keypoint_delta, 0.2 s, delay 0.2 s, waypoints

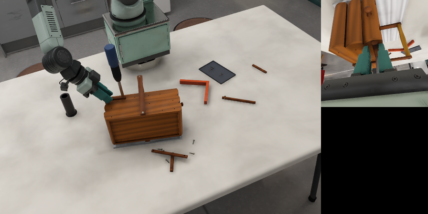R -251 747 820, 57 82 6, -10 0 99, 20. Camera 920, -5 70 71, 100 8 0

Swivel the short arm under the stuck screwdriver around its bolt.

R500500495502500500497500509
